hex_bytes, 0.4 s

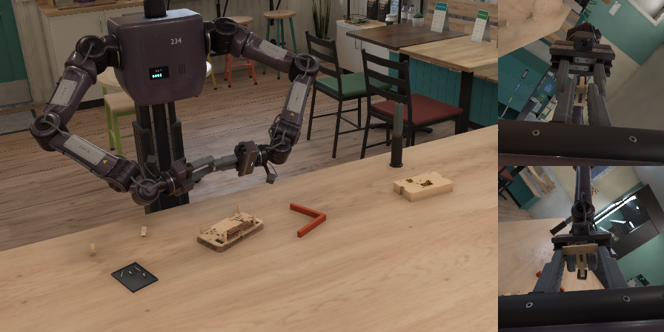R -156 698 1575, 82 -10 57, 21 -86 -46, 41. L -136 701 1578, -91 0 -42, 21 -86 -46, 15. Base. Camera 1662, -2 41 91, 100 5 0

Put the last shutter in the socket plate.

800800800800800800B8C8017FE77F800800800C27800800800
